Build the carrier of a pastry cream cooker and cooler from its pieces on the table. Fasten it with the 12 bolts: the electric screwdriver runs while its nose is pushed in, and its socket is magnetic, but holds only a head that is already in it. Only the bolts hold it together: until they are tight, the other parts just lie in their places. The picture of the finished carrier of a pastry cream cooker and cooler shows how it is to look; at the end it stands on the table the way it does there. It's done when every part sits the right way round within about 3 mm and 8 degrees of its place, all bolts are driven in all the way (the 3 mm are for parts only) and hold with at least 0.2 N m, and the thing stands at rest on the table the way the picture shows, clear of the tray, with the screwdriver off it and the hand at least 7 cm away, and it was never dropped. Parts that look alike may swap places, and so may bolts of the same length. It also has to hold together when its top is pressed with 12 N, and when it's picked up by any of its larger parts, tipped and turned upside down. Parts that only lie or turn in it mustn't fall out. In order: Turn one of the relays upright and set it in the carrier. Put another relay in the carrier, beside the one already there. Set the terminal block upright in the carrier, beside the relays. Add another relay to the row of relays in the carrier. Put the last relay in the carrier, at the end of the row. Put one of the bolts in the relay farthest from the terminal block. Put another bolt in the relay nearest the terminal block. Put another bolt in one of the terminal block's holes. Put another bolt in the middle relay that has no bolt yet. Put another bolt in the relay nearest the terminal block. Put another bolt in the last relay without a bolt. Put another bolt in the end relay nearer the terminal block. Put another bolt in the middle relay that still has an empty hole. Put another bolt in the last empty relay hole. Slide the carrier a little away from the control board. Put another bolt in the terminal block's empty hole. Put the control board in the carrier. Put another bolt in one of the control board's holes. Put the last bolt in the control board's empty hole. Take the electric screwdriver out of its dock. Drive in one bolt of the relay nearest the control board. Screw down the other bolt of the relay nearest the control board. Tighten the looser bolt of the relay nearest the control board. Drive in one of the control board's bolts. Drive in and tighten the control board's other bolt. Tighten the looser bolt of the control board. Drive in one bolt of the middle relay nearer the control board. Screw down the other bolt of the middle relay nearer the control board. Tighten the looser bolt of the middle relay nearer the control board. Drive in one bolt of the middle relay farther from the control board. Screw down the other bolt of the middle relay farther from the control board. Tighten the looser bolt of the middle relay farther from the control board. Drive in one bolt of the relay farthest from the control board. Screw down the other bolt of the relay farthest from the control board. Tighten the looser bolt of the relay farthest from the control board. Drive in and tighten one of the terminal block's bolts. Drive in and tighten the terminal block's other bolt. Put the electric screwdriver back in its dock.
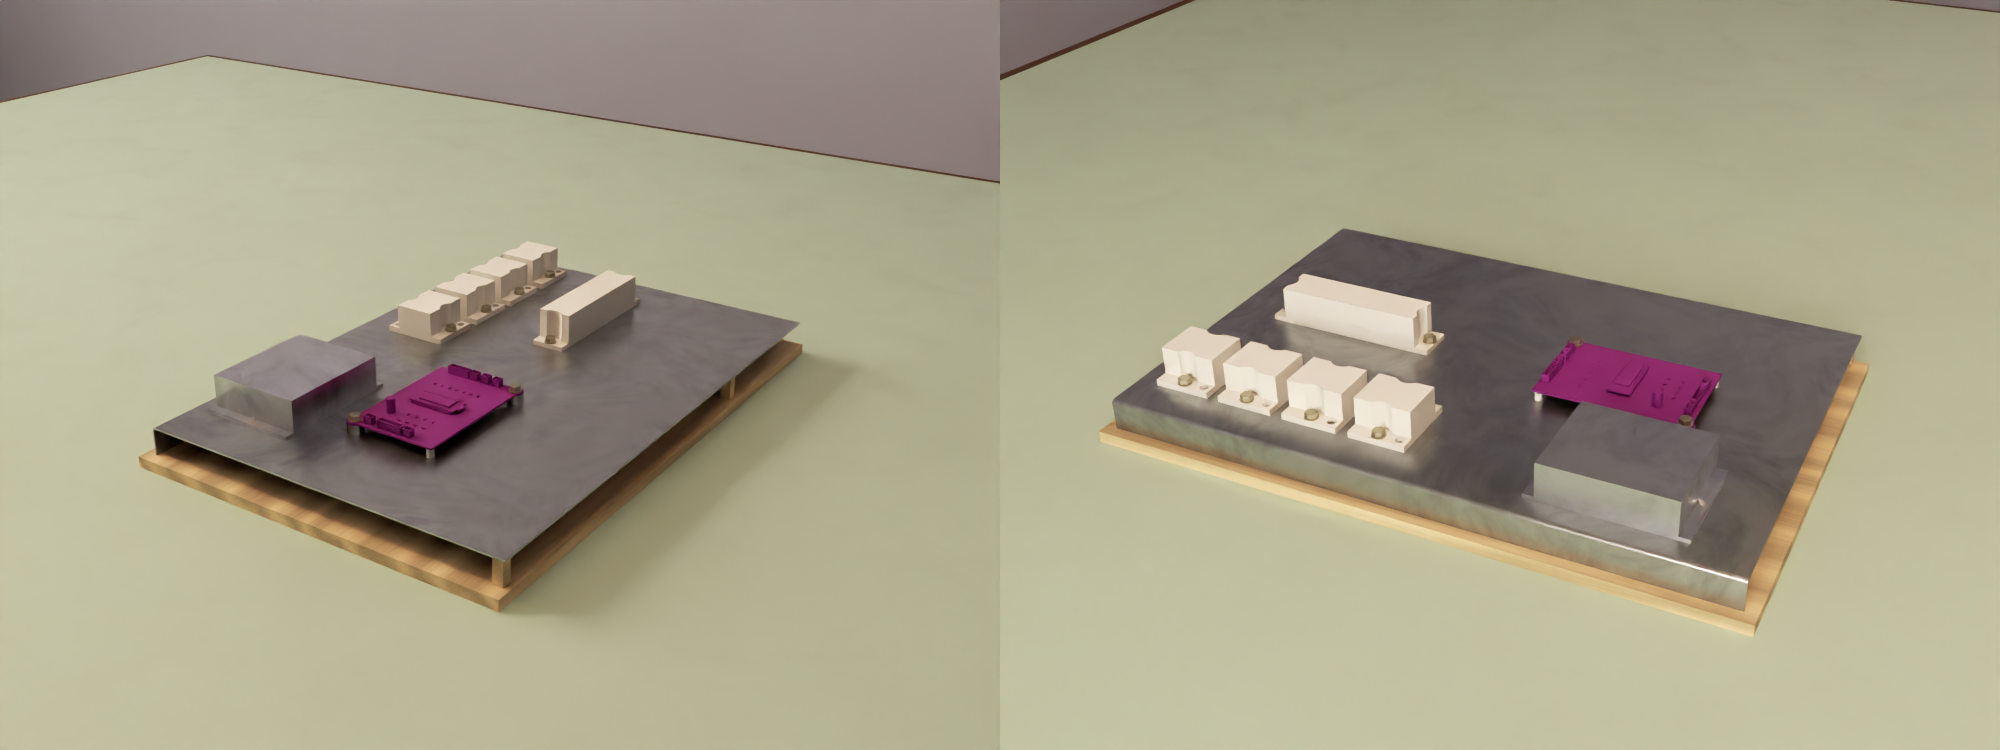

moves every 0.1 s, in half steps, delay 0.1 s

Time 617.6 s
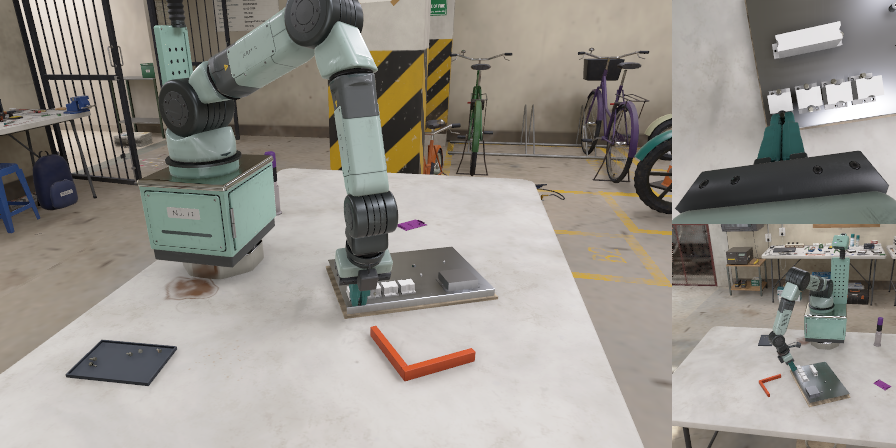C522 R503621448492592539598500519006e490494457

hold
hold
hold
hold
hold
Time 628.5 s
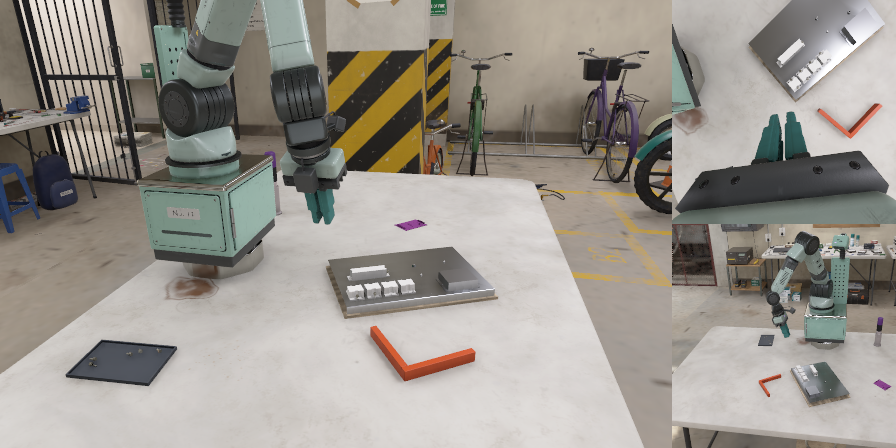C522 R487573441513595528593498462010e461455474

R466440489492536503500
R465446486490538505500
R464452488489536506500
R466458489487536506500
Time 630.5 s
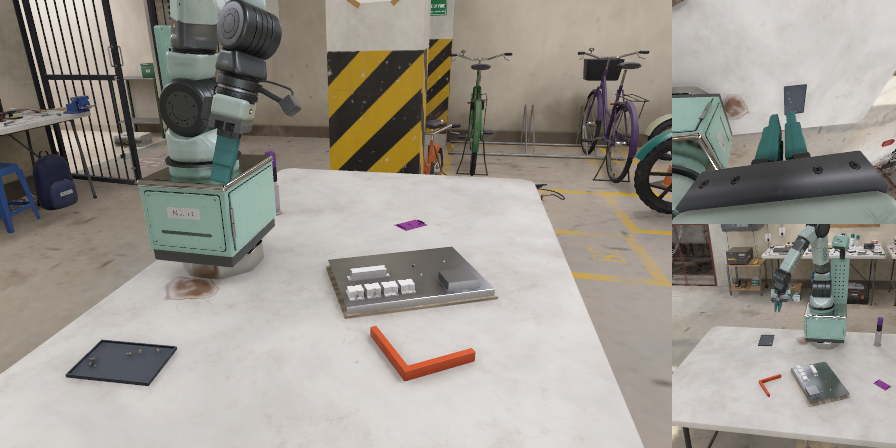C522 R446555431471595487496485401010e436443491

R457552489508530524500
R456558487508530523500
R455564484511530521500
R457572483513528520500
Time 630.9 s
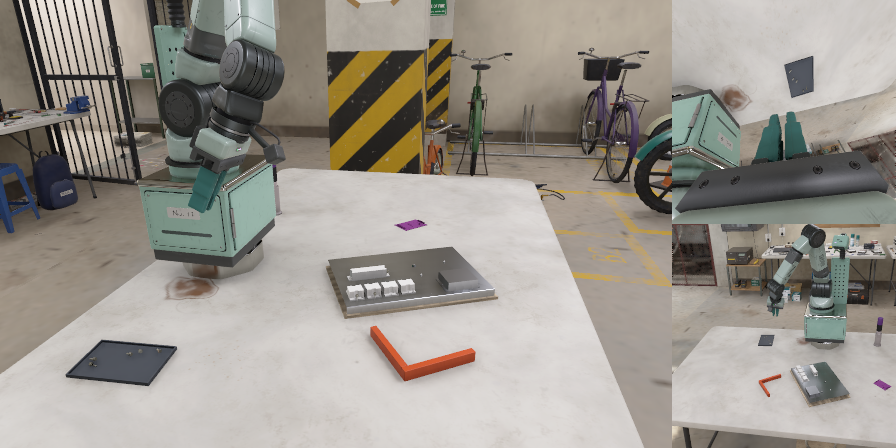C522 R436565429454589500476488404010e457451480

R461578485513528520500
R461584485516528519500
R460586486519528518500
R459584484519528518500
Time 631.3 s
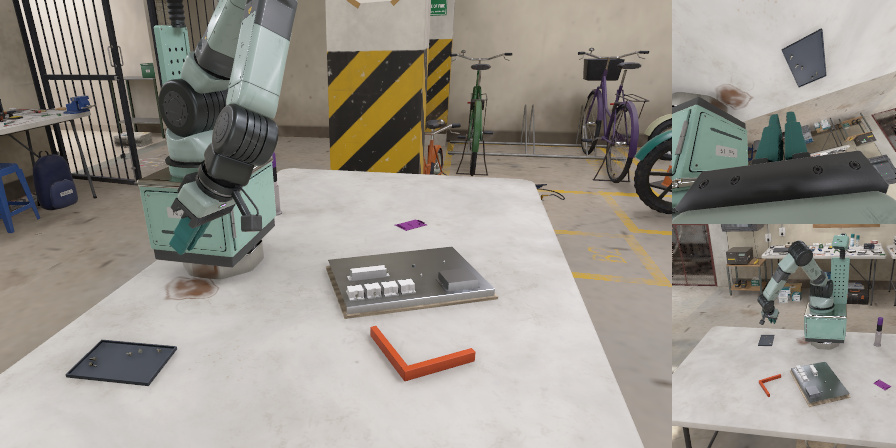C522 R428582425443579520458493410010e473470460

R459582479517528517500
R461580480518526516500
R464576483516526513500e478606418
R473566487515522510500
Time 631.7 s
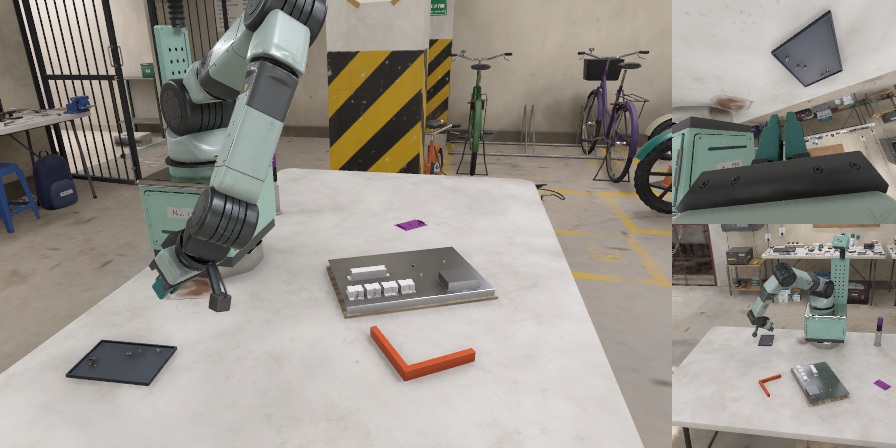C522 R419600421440567543440498420010e476495439

R477558489512518509500
R483550493509512506500
R489542496505508504500
R494530498
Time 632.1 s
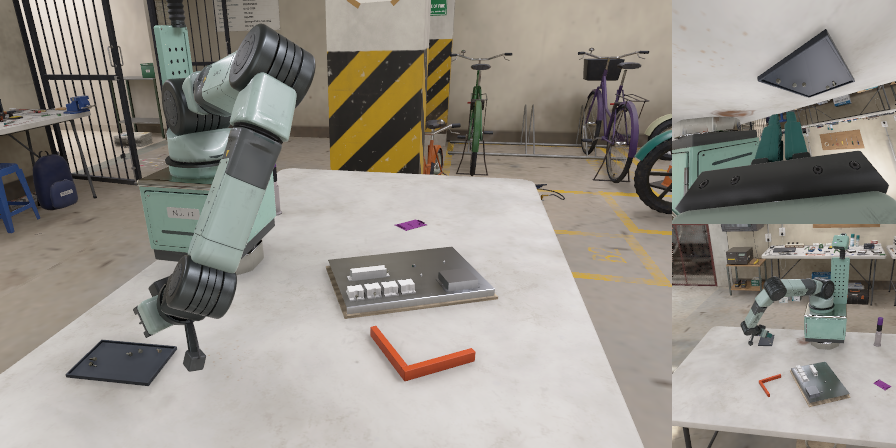C522 R414612419442558557430501429010e471513428

R500520500
R502510501500500500500
hold
hold
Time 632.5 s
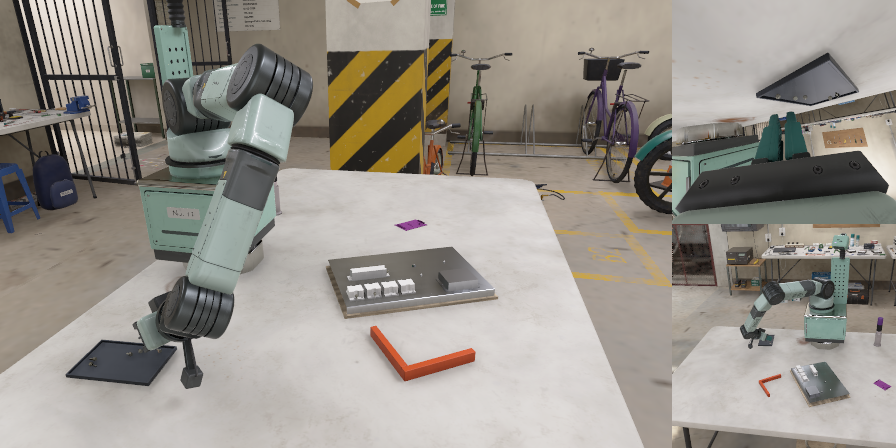C522 R413617419443557559429500430010e470518426

hold
hold
hold
hold
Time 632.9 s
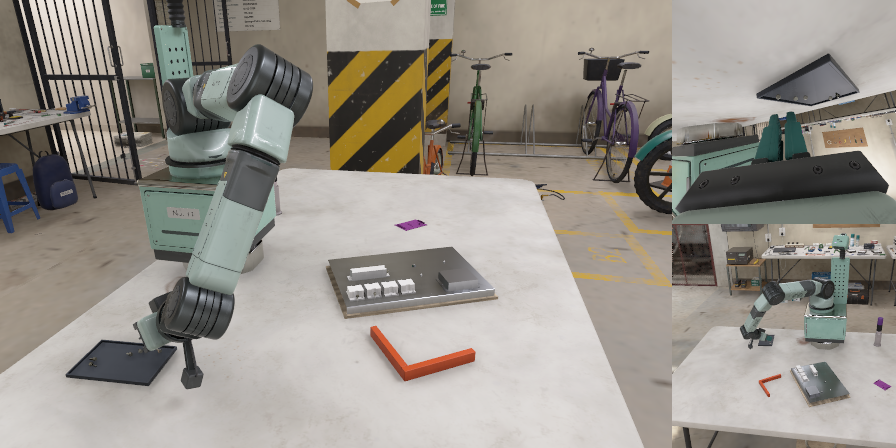C522 R413617419443557559429500430010e470518426

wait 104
R500506500
R499514502
R501522503
R501528503
R500524500
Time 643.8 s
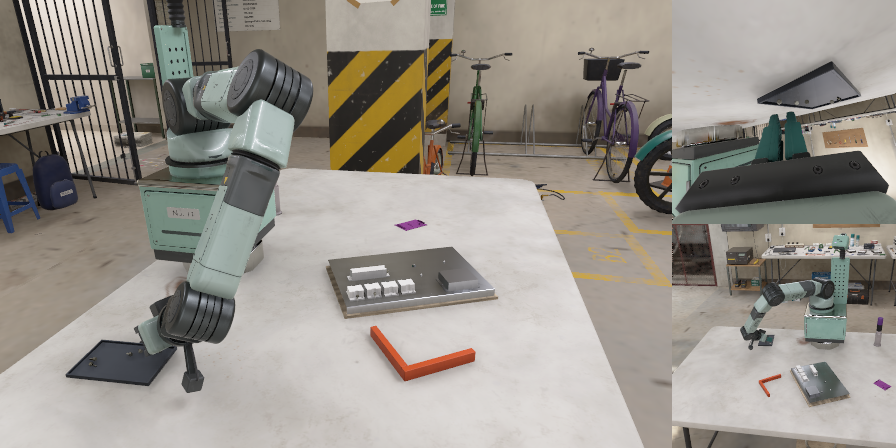C522 R413620419443557559429500430010e470520426

R500516500
R500508500
R500504500500500500497
hold
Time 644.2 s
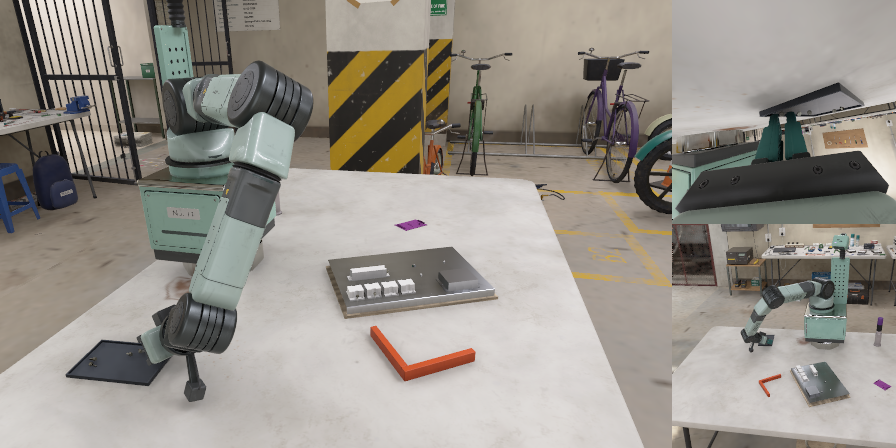C522 R414624419443557559429501430010e470523425

hold
R501500498500500500497
hold
R500500500
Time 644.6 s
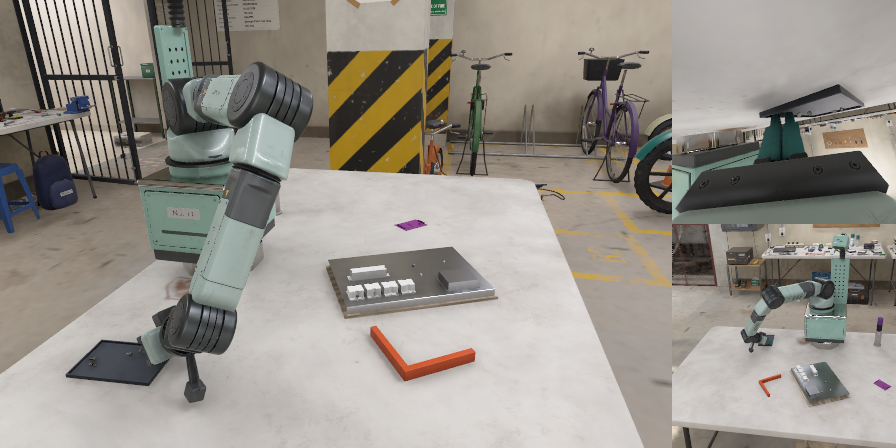C522 R414624419443557559429501430006e470524425

hold
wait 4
Re535526520
hold
hold
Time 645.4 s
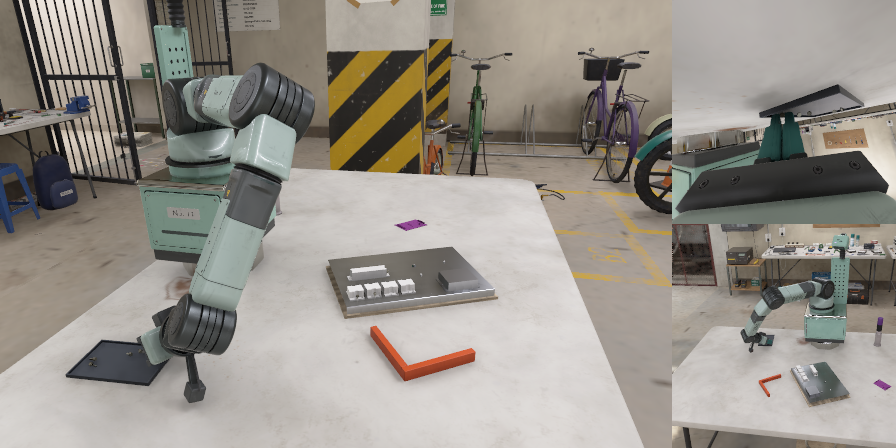C522 R414624419443557559428501430006e472526427

hold
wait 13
R500496500
R500490500
R502480501
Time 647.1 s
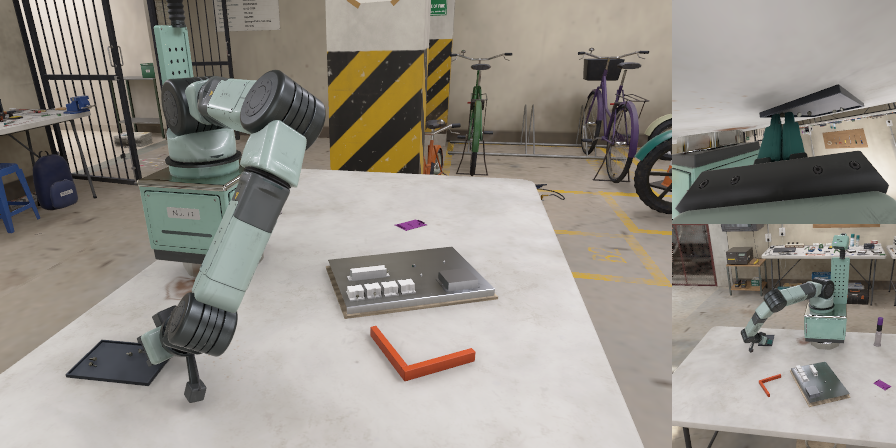C522 R414624419443557559429501430006e474527428

R504468501499498497500
R510456502497492497500
R517444505496486494500
R528436505492478493500
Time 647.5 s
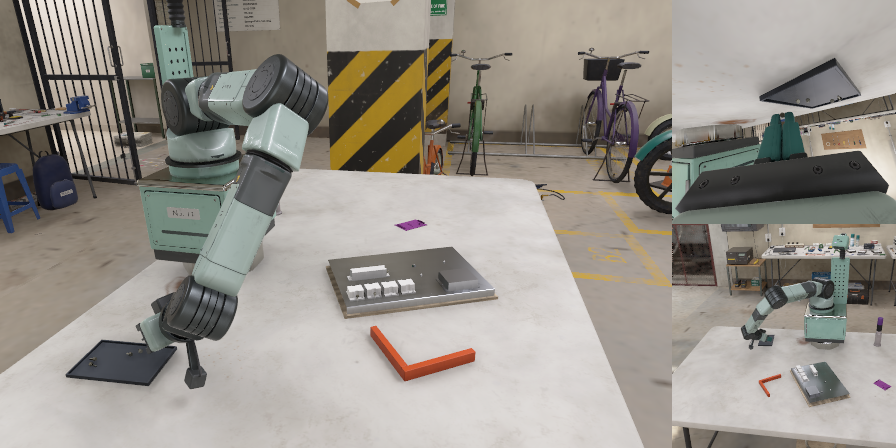C522 R415617419442558557430501428006e476520430

R536424506491472490500
R545418505491468486500
R547416506491468486500
R546416508491468486500
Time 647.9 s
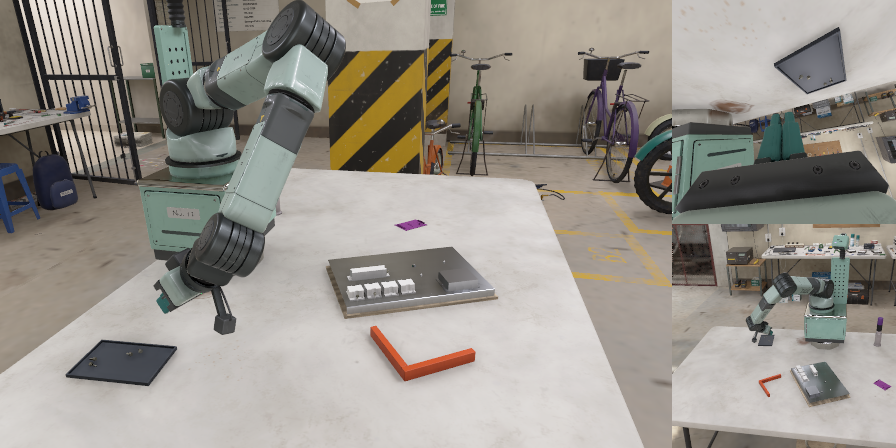C522 R422602421438566541446501416006e483500443

R548418510493466484500
R546424509495468485500e481402581
R548430508496468483500
R549438506496468483500
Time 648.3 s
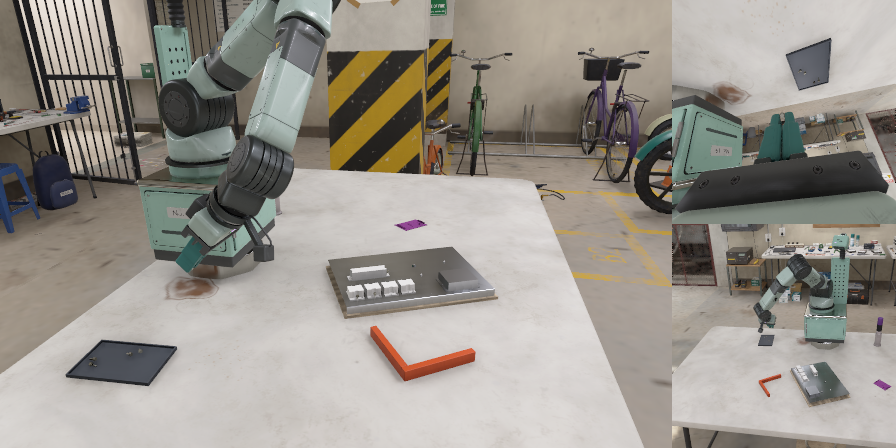C522 R432584423438576521468501405006e483478461

R549446506496466483500
R551450507498466482500
R550458509500468483500
R552464510500468483500
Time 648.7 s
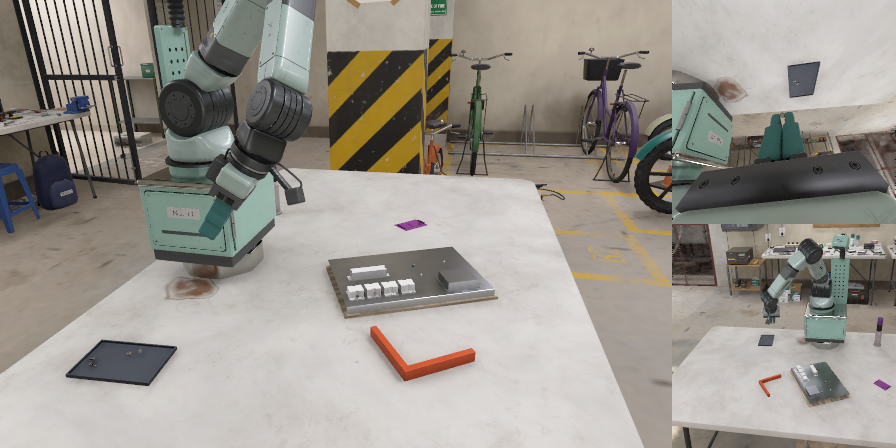C522 R443572424446584505493501400006e474463476

R551470512500466483500
R551474512503466482500
R551480512505468483500
R553486512505468483500
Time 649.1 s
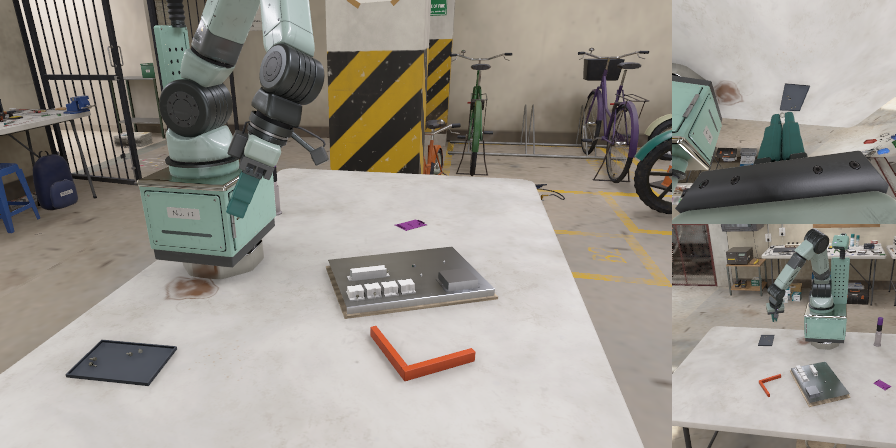C522 R454565427458590493518501402006e464453485

R555490513505468483500
R555494513507468483500
R551498514507468483500
R551502514508466484500
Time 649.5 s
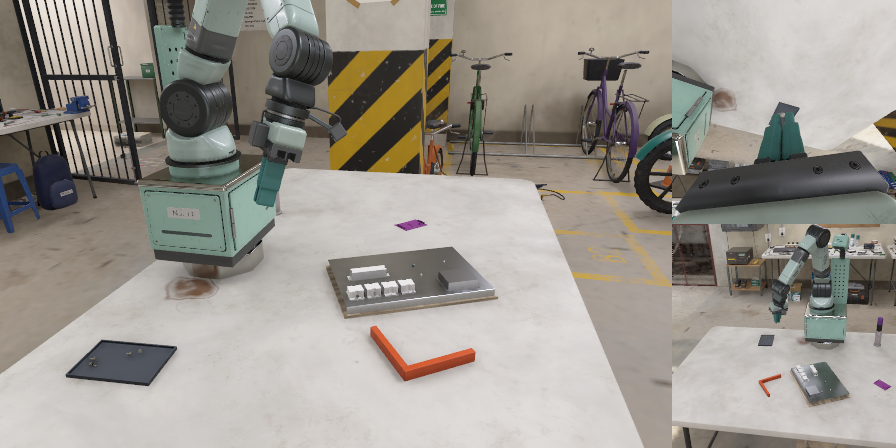C522 R465563429471595488541501409006e457449488

R552506514510466485500
R552510514510466485500
R554514517510466485500
R551518518511468487500
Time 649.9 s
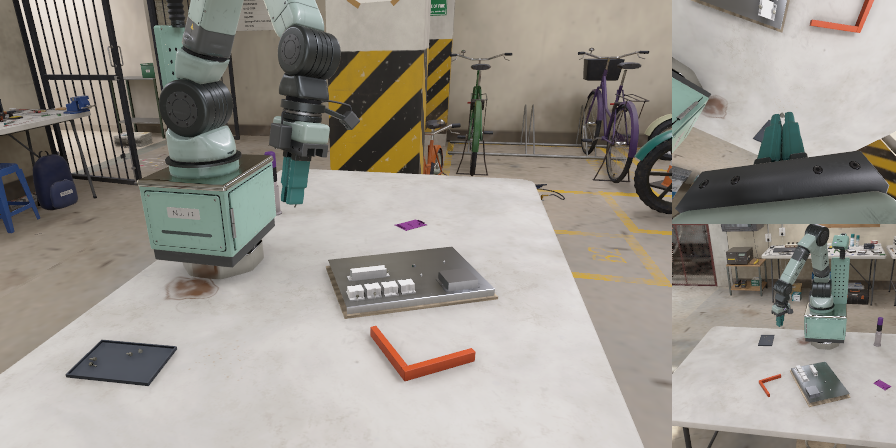C522 R478564433487599490565501424006e454448486

R550524520513466488500
R548528519513468488500
R550532520515468489500
R552536521517466490500
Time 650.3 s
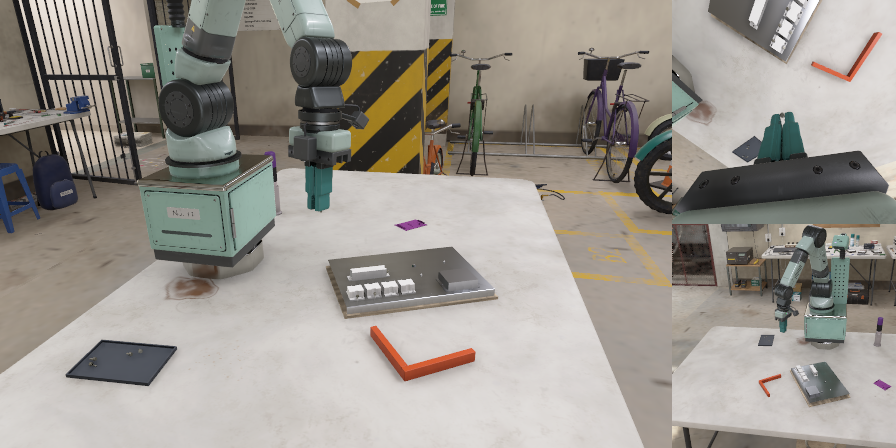C522 R487569436496600496580501440006e456450483

R548540519517466490500
R549548517516466491500
R547554516516468491500
R548562519517468494500
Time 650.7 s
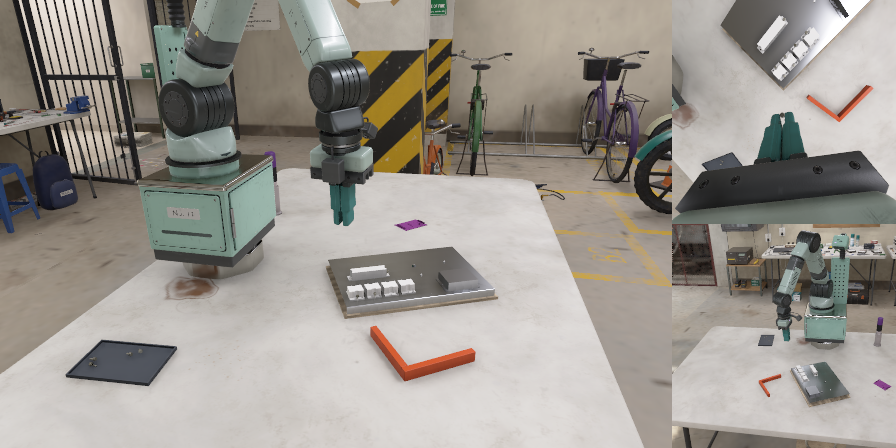C522 R498578440502600509593501462006e462456474

R549566517517468494500
R549572517517466496500
R547574518517466496500
R544574519518468498500
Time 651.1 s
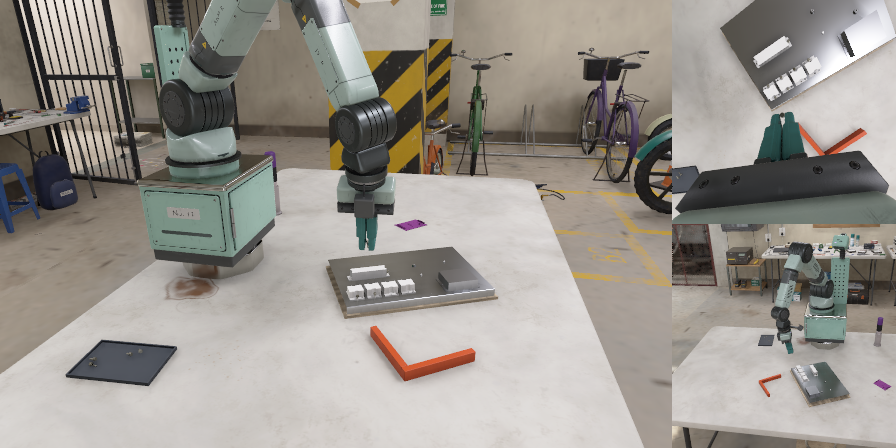C522 R509592444502598522599501486006e472468462

R540570518518470498500
R535564516515474500500
R527554513511478500500
R522550511508482501500
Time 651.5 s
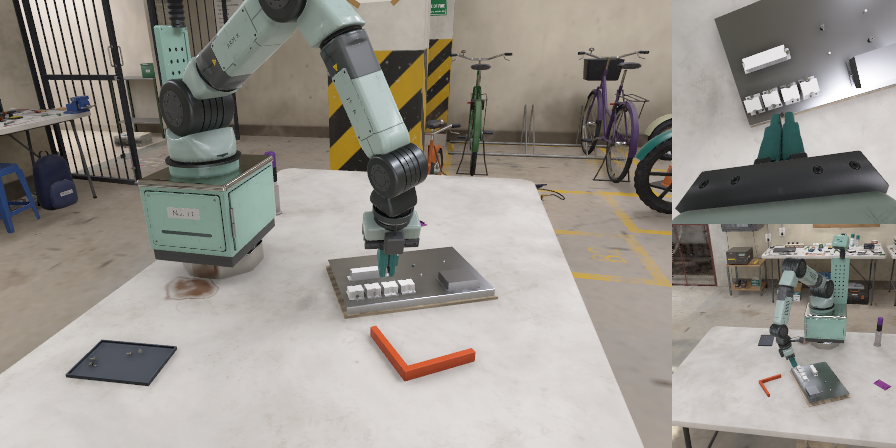C522 R517607448496594534600501509006e481484453

R513546510506488500500
R507538509504492500500
R502528507
R500516504
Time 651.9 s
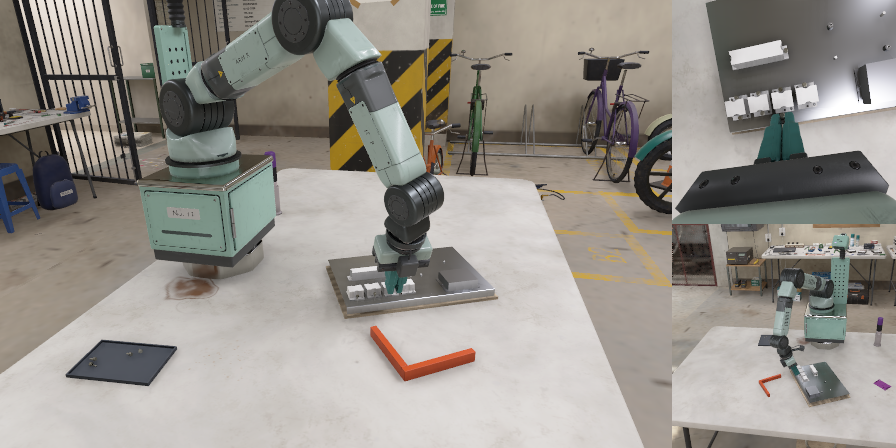C522 R520617450492592539598501520006e487495450

hold
hold
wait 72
R499502502
R501504503
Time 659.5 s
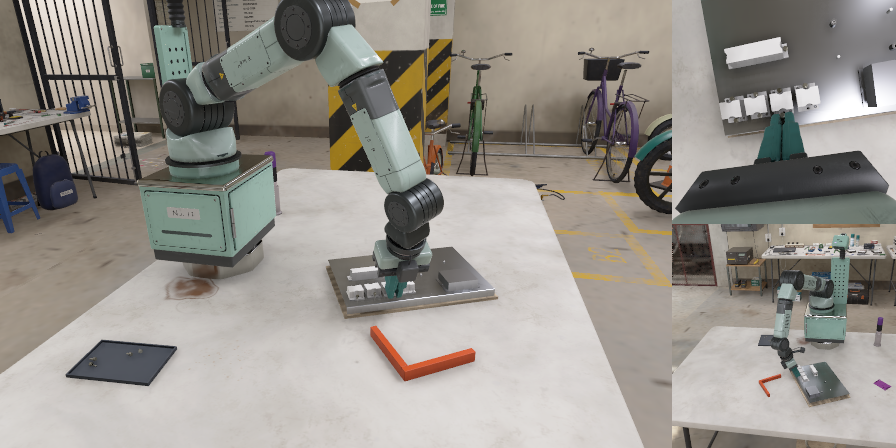C522 R520619451492592538598501519006e487496450

R501504503
R499502502
R499502502
hold
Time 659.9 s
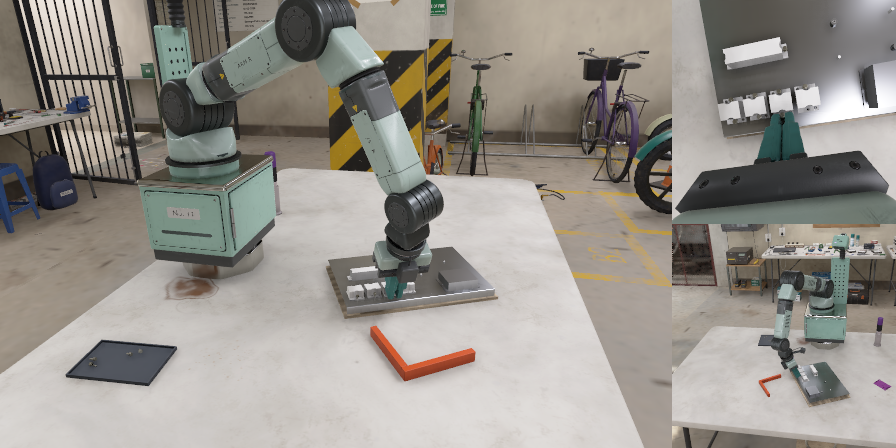C522 R520619451492592538598501519006e487496450

R500502500
R500504500
R500504500
R500504500
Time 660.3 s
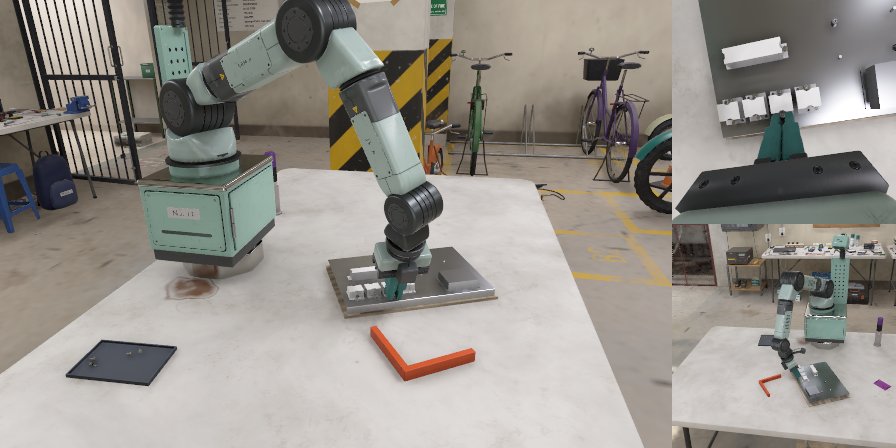C522 R520620451492592538598501519006e487497450

R500504500
R500506500
hold
hold
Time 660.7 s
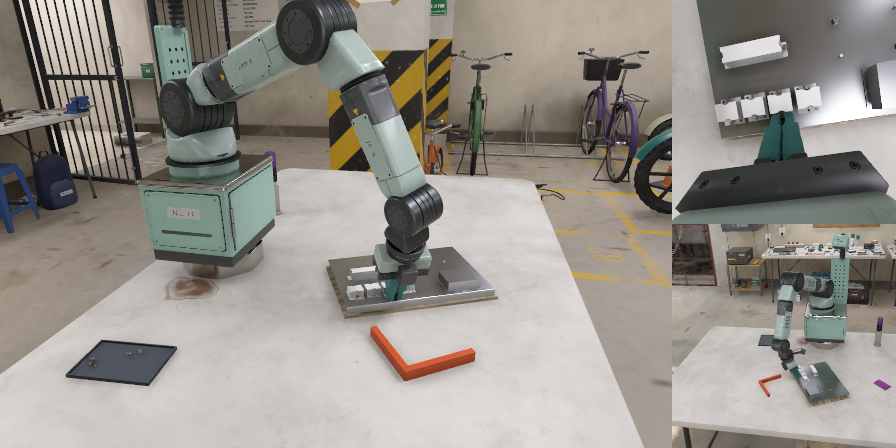C522 R520621451492592539598500519006e487497450

hold
hold
hold
hold
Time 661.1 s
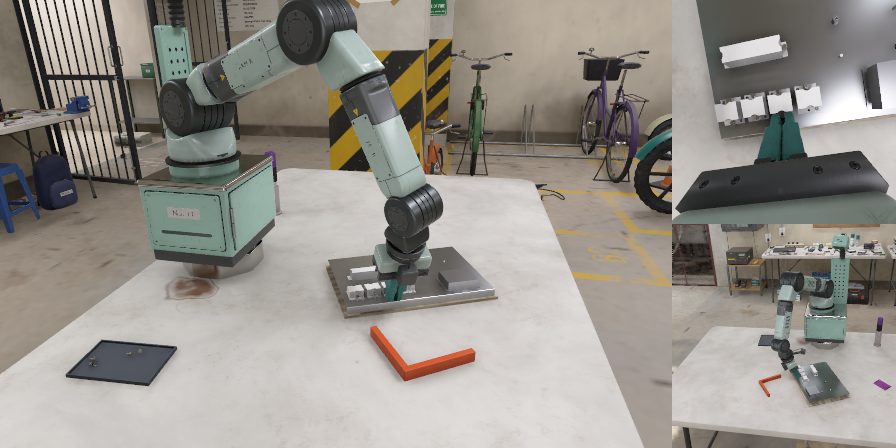C522 R520621451492592538598501519006e488498450

hold
hold
hold
hold
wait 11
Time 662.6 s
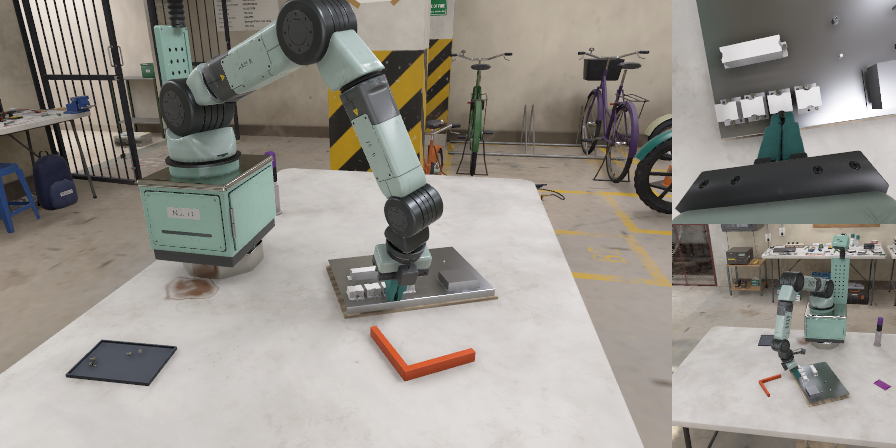C522 R520621451492592538598501519006e488498450

hold
hold
hold
hold
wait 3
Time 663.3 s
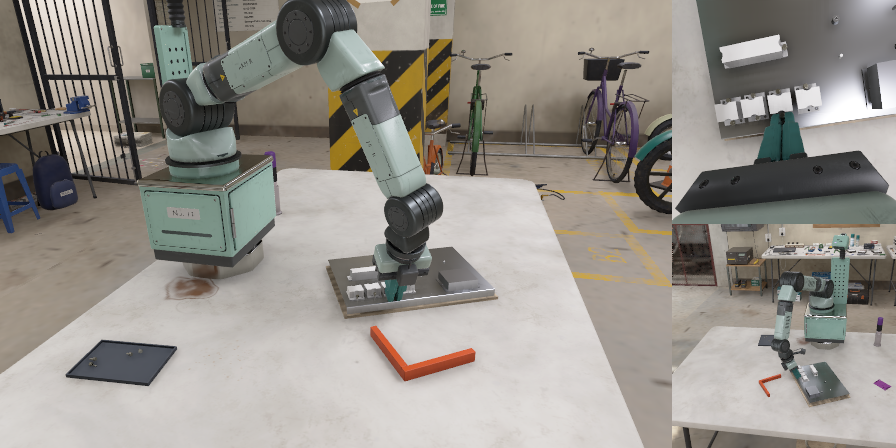C522 R520621451492592538598501519006e488498450

hold
hold
hold
hold
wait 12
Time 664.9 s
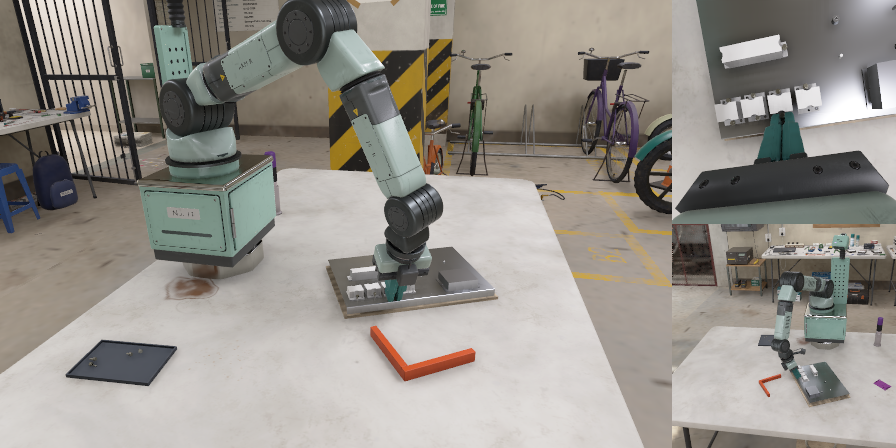C522 R520621451492592538598501519006e488498450

hold
hold
hold
hold
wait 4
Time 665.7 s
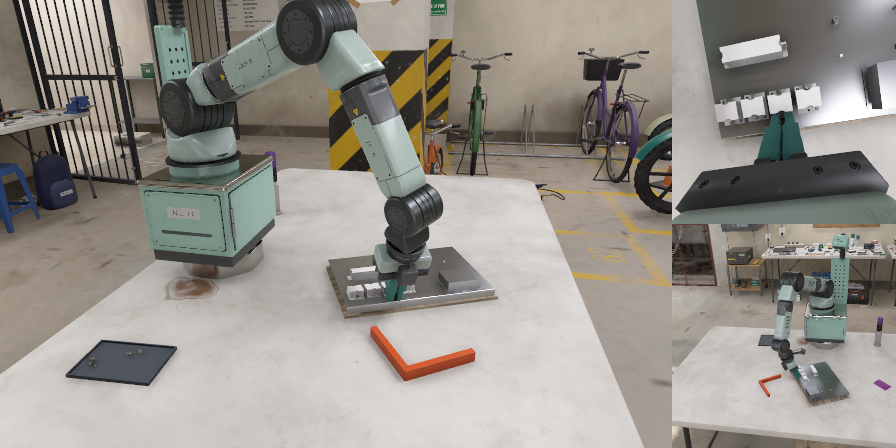C522 R520621451492592538598501519006e488498450

hold
hold
hold
hold
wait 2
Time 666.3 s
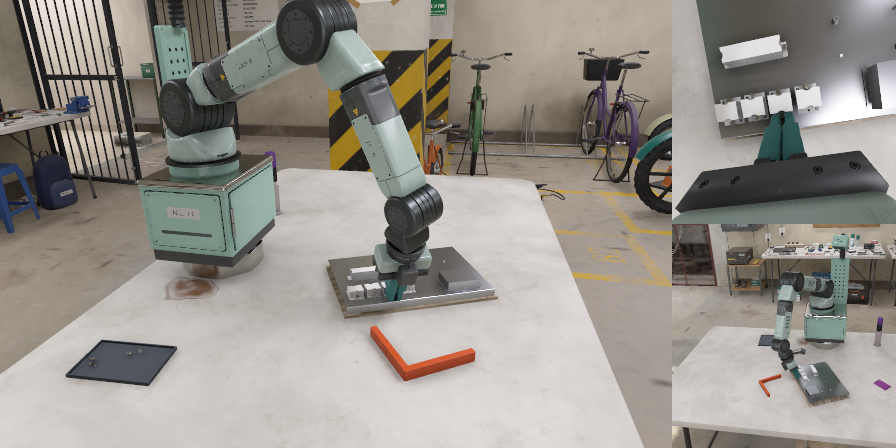C522 R520621451492592538598501519006e488498450

hold
hold
hold
hold
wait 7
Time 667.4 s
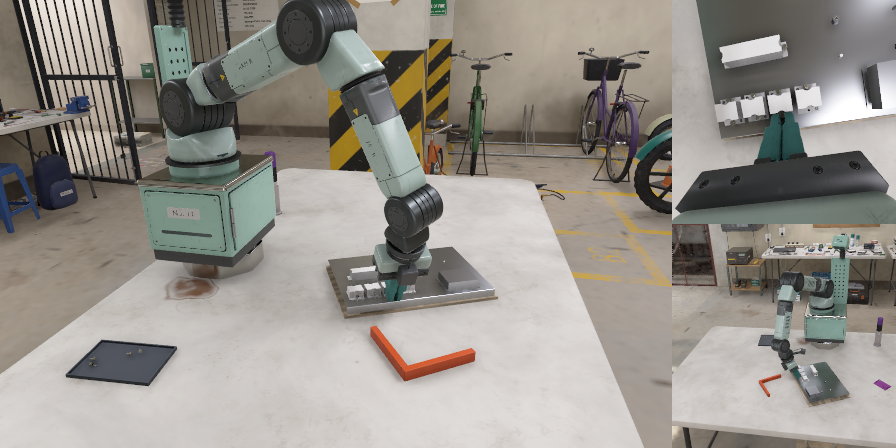C522 R520621451492592538598501519006e488498450

hold
hold
hold
hold
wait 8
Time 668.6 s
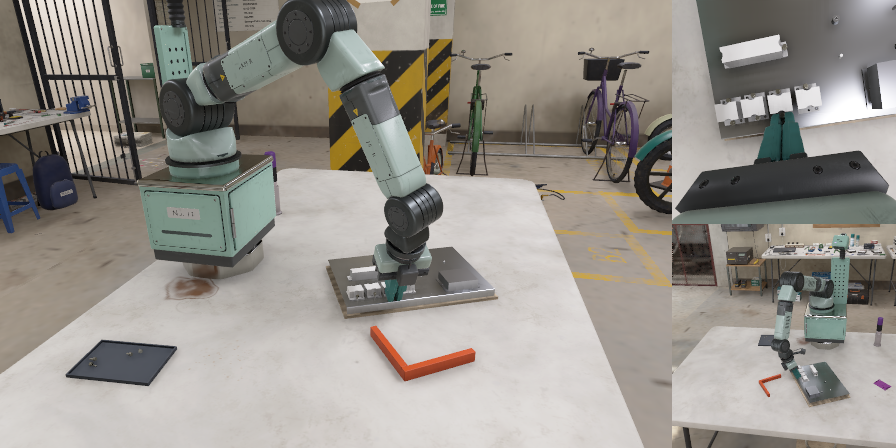C522 R520621451492592538598501519006e488498450

hold
hold
hold
hold
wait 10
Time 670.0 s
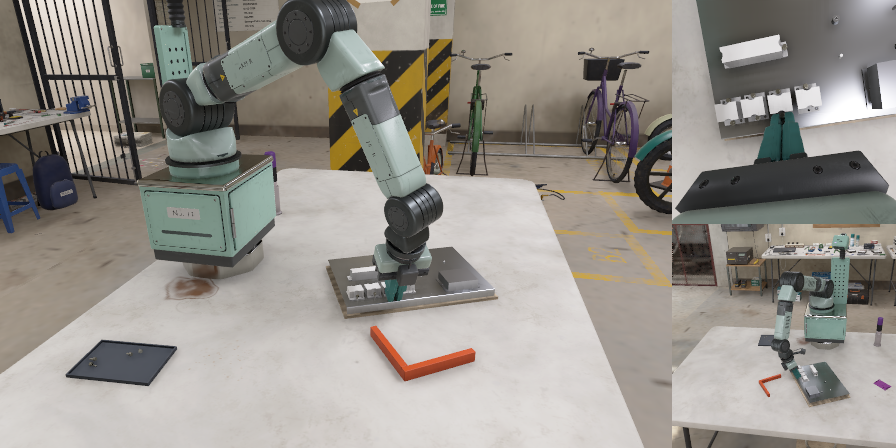C522 R520621451492592538598501519006e488498450

hold
hold
hold
hold
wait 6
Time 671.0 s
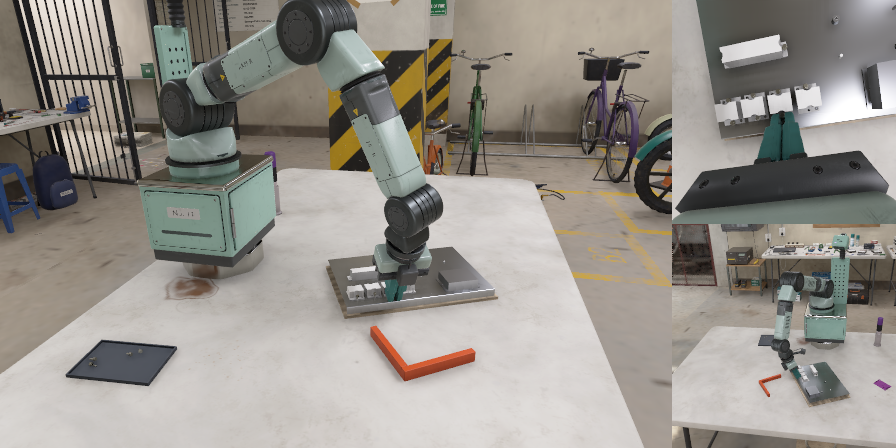C522 R520621451492592538598501519006e488498450

hold
hold
hold
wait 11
R500500500500500500506
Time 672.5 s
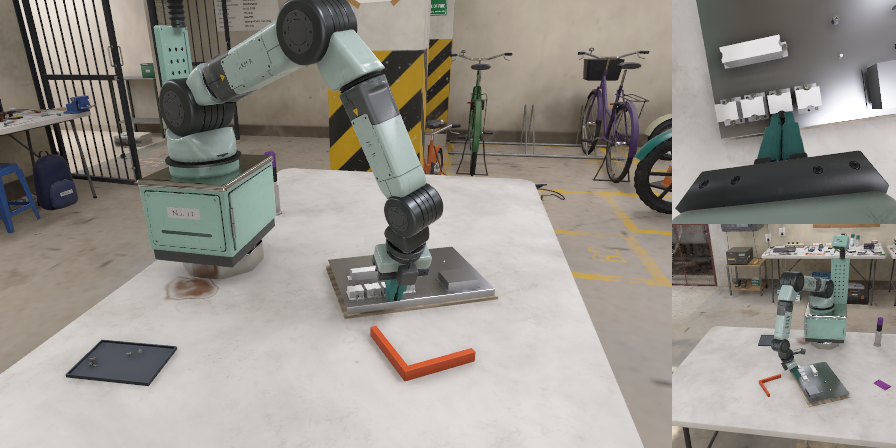C522 R520621451492592538598501519006e488498450

hold
hold
hold
hold
